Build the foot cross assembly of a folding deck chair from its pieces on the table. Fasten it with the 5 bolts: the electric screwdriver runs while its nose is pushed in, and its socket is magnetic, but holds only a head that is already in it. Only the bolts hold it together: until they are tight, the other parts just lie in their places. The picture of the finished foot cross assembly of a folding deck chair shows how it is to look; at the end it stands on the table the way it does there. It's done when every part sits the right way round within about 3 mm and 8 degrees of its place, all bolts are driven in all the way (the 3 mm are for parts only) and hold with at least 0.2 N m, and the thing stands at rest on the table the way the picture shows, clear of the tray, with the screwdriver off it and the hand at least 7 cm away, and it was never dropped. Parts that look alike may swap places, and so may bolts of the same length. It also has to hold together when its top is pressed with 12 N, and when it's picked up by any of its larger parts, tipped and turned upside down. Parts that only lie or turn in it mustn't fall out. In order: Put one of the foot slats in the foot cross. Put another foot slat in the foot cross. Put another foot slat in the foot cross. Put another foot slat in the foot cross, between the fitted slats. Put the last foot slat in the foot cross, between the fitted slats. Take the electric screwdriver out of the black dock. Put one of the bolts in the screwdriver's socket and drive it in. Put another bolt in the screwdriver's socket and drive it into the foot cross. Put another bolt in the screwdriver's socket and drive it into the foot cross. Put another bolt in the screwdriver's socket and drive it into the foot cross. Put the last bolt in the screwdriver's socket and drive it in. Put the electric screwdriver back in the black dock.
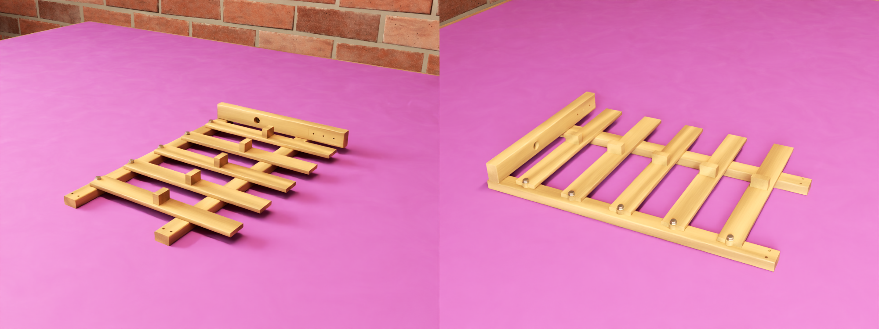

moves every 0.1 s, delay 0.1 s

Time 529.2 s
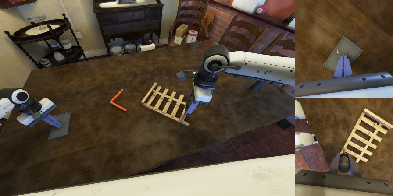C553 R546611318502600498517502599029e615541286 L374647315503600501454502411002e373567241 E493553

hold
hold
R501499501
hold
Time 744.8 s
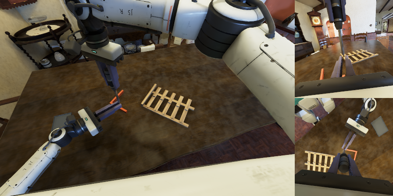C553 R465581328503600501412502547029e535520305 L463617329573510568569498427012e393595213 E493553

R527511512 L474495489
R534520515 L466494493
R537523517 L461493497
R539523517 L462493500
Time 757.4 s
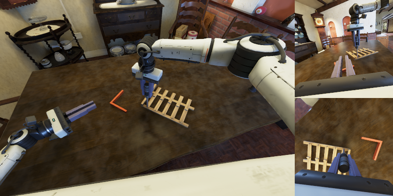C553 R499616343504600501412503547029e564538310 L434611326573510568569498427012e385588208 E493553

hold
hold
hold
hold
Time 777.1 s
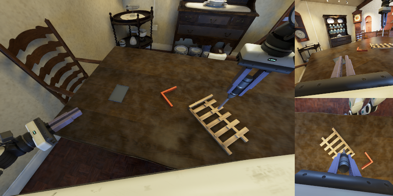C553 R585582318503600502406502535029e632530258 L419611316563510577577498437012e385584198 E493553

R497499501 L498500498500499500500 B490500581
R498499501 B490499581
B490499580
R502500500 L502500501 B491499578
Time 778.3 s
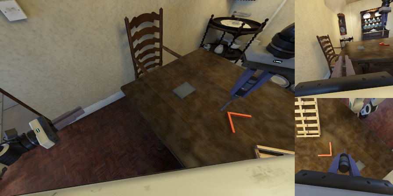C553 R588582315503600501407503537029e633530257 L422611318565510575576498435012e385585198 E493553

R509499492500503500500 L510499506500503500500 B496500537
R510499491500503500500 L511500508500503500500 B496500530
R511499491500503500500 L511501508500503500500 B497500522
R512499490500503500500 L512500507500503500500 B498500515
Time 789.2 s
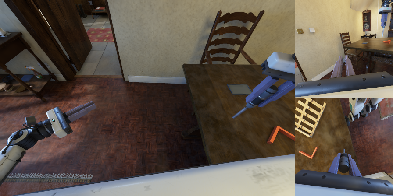C553 R598582306503600501411502546029e636532245 L434611326573510568569498427012e386588207 E493553

R505497495500501500500 L506498503500501500500 B497500486
R508499491500503500500 L510499505500503500500 B496500478
R510500489500504500500 L513500506500504500500 B494500470
R511499488500503500500 L513500508500503500500 B493500462
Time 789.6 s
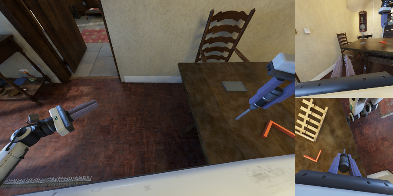C553 R601582303503600501413503549029e636532244 L437611328575509566566498425012e386588209 E493553

R511499487500503500500 L513500507500503500500 B491500455
R510499488500503500500 L513500506500503500500 B490501449
R509499489500503500500 L512500505500503500500 B489501443
R508499490500503500500 L511500505500503500500 B488501438
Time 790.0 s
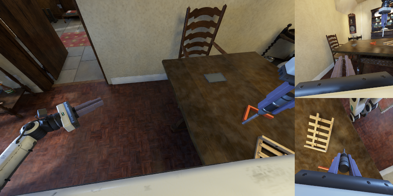C553 R605582298503600501415502553029e636533238 L443611331578509562563498422012e387590213 E493553

R508500491500503500500 L511500505500502500500 B487501433
R507500491499502500500 L511500504500502501500 B486501429
R506499492499502500500 L509500503500502501500 B486501425
R505499493500502500500 L507500503500502500500 B485501423
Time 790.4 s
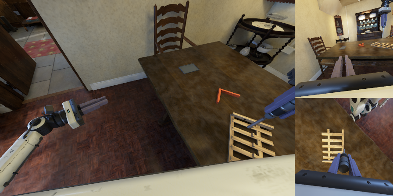C553 R608582294503600500417503556029e636533234 L448611333580509559559499420012e388591217 E493553

R504499494 L505500503 B485501421
R503499495500501500500 L504500501500501500500 B485501420
R502499497 L503500501 B485501419
B484501420
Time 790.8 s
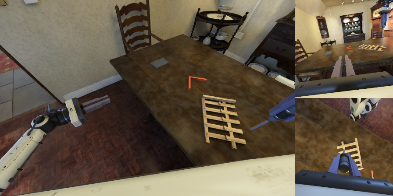C553 R610582291503600500419502558029e636533230 L450611334581509557558498418012e388592220 E493553

B485501422
R499499501 L497499498 B486501425
R497499504500499499500 L495500498499499500500 B486501428
R496499505 L494500498 B486501431
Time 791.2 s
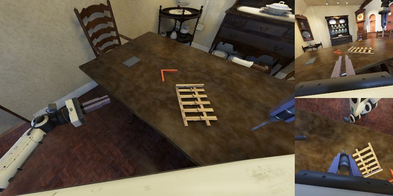C553 R610582291503600500419502558029e636533230 L449611334581509558558498418012e388592220 E493553

R495499505500499500500 L494500497500498500500 B488501435
R495499506500498500500 L493500497 B489501441
R493499508500498500500 L490500497500498500500 B490500447
R492499509500498500500 L488500496500497500500 B491500454
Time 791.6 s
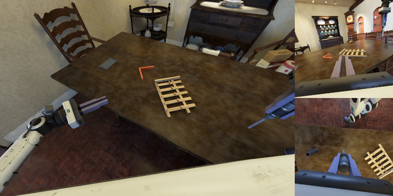C553 R608582294503600500417503556029e636533232 L447611332580510559560498420012e388591218 E493553

R492500510500497500500 L489500494500497500500 B492500461
R491500511500497500500 L488500494500497500500 B494500468
R490499511500497500500 L487501494500497500500 B495500475
R489499512500497500500 L486500494500497500500 B497500483
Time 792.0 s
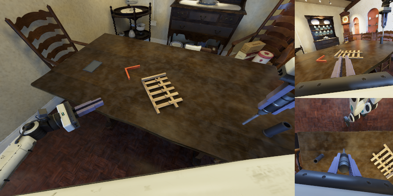C553 R604582299503600501415502552029e636532236 L441611330577510563564498423012e386590215 E493553

R489499512500496500500 L486500493500497500500 B498500491
R489499512500496500500 L486500493500497500500
R490499510500497500500 L488500493500497500500
R493499507 L492500495501498500500
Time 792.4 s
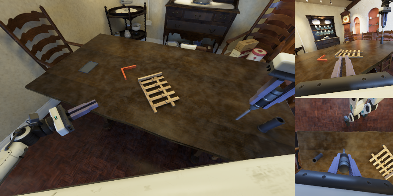C553 R600582304503600500412502547029e636532242 L435611327574510567567498426012e385588210 E493553

R496499503 L496500498501499499500
R499501501 L498502499500499499500
R500501501500499500500
R500500500
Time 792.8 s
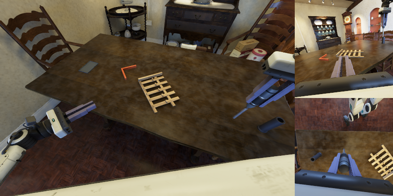C553 R598582305503600501412502547029e636532245 L433612326573509568569498427012e386588208 E493553

hold
hold
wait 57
E493499
E471494
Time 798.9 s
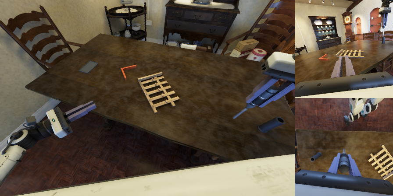C553 R598582306503600501411503546029e636532245 L433611326572509568569498427012e386588207 E493553

E442488
E421483
E421484
E444488
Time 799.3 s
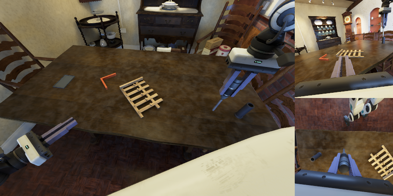C550 R577583327503600501403503523029e628533277 L412613306553509584584498446012e395589180 E478550

hold
hold
hold
hold
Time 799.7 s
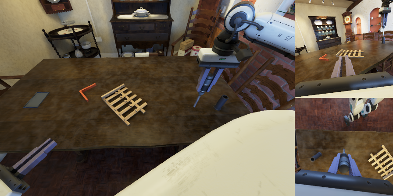C548 R562584337503600502400503509029e619533295 L402613292541509591591498459012e403590165 E470548

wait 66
R506498503
R515498506
R525499510
R533499514
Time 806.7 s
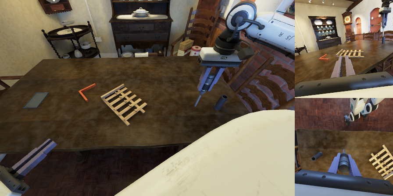C548 R565583338503600502400502508029e620533294 L402613292541509591591498459012e403590165 E470548

R539499518
R544500520
R546501520
R545501520
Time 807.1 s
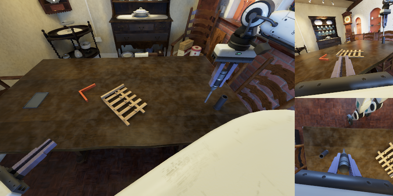C548 R582584346502600501400502508029e623533288 L402613292541509591591498459012e403590165 E470548

R545500520
R545499521
R544499521
R543500520
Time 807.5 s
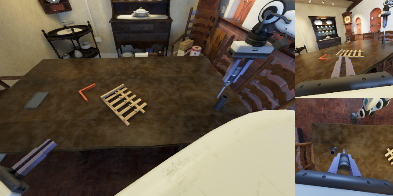C548 R602584354502600501400502509029e624533287 L402613292541509591591498459012e403590165 E470548

R537503518
R528508514
R516511509
R506512505
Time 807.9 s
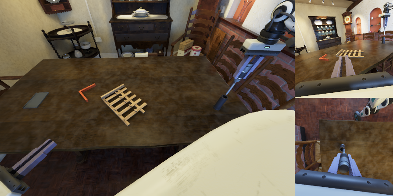C548 R619586362502600501400502508029e622533290 L402613292541509591591498459012e403590165 E470548

R501508502
hold
hold
hold
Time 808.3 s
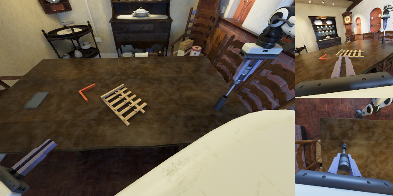C548 R620590363503600502400503508029e622533290 L402613292541509591591498459012e403590165 E470548

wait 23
R500500500
R500505500
R500513500
R500521500
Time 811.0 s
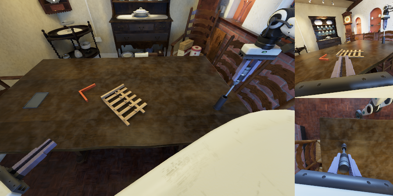C548 R620592363503600501400502508029e622533290 L402613292541509591591498459012e403590165 E470548

R500527500
R500530499
R499531500
R499529500
